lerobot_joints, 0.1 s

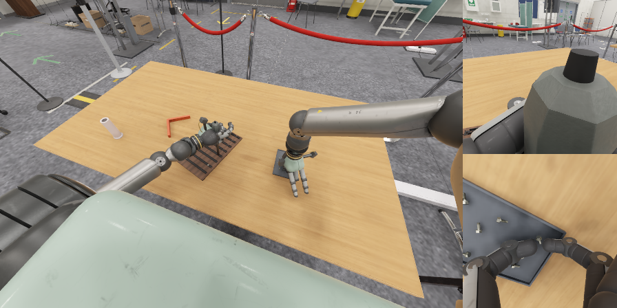R joints 100 9 -129 90 -61 8 -45, 519 -103 5, 0 -15 -99, -82 -57 9, 5, tips 0 -12 129, 23 102 129, 0 11 130, -23 103 129. L joints -12 44 -11 118 -6 2 128, 574 200 162, 85 -53 -1, -53 -85 -2, 0, tips 0 -1 138, 23 33 50, 0 17 77, -23 33 50. Torso joints 680. Base. Head 20 55. Camera 120 26 636, 54 20 -82, 35 -94 0
{"right_j1.pos": 100.0, "right_j2.pos": 8.8, "right_j3.pos": -129.2, "right_j4.pos": 90.5, "right_j5.pos": -61.1, "right_j6.pos": 8.3, "right_j7.pos": -45.1, "right_grip.pos": 4, "right_thumb_x.pos": 0.0, "right_thumb_y.pos": -12.3, "right_thumb_z.pos": 128.7, "right_index_x.pos": 23.0, "right_index_y.pos": 102.5, "right_index_z.pos": 129.1, "right_middle_x.pos": 0.0, "right_middle_y.pos": 10.7, "right_middle_z.pos": 130.5, "right_ring_x.pos": -23.0, "right_ring_y.pos": 102.5, "right_ring_z.pos": 129.3, "left_j1.pos": -11.7, "left_j2.pos": 43.9, "left_j3.pos": -11.1, "left_j4.pos": 117.9, "left_j5.pos": -6.0, "left_j6.pos": 1.6, "left_j7.pos": 127.8, "left_grip.pos": 0, "left_thumb_x.pos": 0.0, "left_thumb_y.pos": -0.8, "left_thumb_z.pos": 138.2, "left_index_x.pos": 23.0, "left_index_y.pos": 32.7, "left_index_z.pos": 50.3, "left_middle_x.pos": 0.0, "left_middle_y.pos": 16.7, "left_middle_z.pos": 77.0, "left_ring_x.pos": -23.0, "left_ring_y.pos": 33.3, "left_ring_z.pos": 49.6, "t1.pos": 679.7, "forward.pos": 0.0, "left.pos": 0.0, "turn_left.pos": 0.0, "pan.pos": 20.3, "tilt.pos": 54.9}

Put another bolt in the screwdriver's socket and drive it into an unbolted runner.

{"right_j1.pos": 100.0, "right_j2.pos": 8.7, "right_j3.pos": -129.1, "right_j4.pos": 90.3, "right_j5.pos": -61.2, "right_j6.pos": 8.5, "right_j7.pos": -45.2, "right_grip.pos": 4, "right_thumb_x.pos": 0.0, "right_thumb_y.pos": -12.2, "right_thumb_z.pos": 129.0, "right_index_x.pos": 23.0, "right_index_y.pos": 103.4, "right_index_z.pos": 128.1, "right_middle_x.pos": 0.0, "right_middle_y.pos": 10.8, "right_middle_z.pos": 130.4, "right_ring_x.pos": -23.0, "right_ring_y.pos": 102.7, "right_ring_z.pos": 129.3, "left_j1.pos": -12.0, "left_j2.pos": 43.2, "left_j3.pos": -11.6, "left_j4.pos": 116.3, "left_j5.pos": -5.5, "left_j6.pos": 4.1, "left_j7.pos": 126.7, "left_grip.pos": 0, "left_thumb_x.pos": 0.0, "left_thumb_y.pos": -16.0, "left_thumb_z.pos": 131.1, "left_index_x.pos": 22.0, "left_index_y.pos": -12.3, "left_index_z.pos": 20.4, "left_middle_x.pos": 1.0, "left_middle_y.pos": -9.8, "left_middle_z.pos": 19.5, "left_ring_x.pos": -22.0, "left_ring_y.pos": -13.6, "left_ring_z.pos": 19.7, "t1.pos": 679.0, "forward.pos": -0.1, "left.pos": 0.2, "turn_left.pos": 0.0, "pan.pos": 20.3, "tilt.pos": 54.9}
